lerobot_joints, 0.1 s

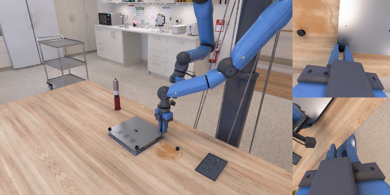R joints -12 -38 132 -7 -86 42, 240 -208 192, 16 -9 -98, -49 -87 0, 32. L joints -48 24 45 0 -69 49, 391 -133 50, 0 0 -100, 0 -100 0, 17. Torso joints 832. Base. Camera 1034 516 694, -56 -70 -44, -78 63 0
{"right_j1.pos": -12.5, "right_j2.pos": -37.5, "right_j3.pos": 131.6, "right_j4.pos": -6.8, "right_j5.pos": -86.5, "right_j6.pos": 42.0, "right_grip.pos": 34, "left_j1.pos": -48.3, "left_j2.pos": 24.4, "left_j3.pos": 45.0, "left_j4.pos": -0.1, "left_j5.pos": -69.3, "left_j6.pos": 48.6, "left_grip.pos": 18, "t1.pos": 832.0, "forward.pos": 0.0, "left.pos": 0.0, "turn_left.pos": 0.0}

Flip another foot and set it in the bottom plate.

{"right_j1.pos": -12.5, "right_j2.pos": -37.5, "right_j3.pos": 131.6, "right_j4.pos": -6.8, "right_j5.pos": -86.5, "right_j6.pos": 42.0, "right_grip.pos": 34, "left_j1.pos": -48.3, "left_j2.pos": 24.9, "left_j3.pos": 43.8, "left_j4.pos": -0.1, "left_j5.pos": -68.7, "left_j6.pos": 48.6, "left_grip.pos": 0, "t1.pos": 832.0, "forward.pos": 0.0, "left.pos": -0.1, "turn_left.pos": 0.0}
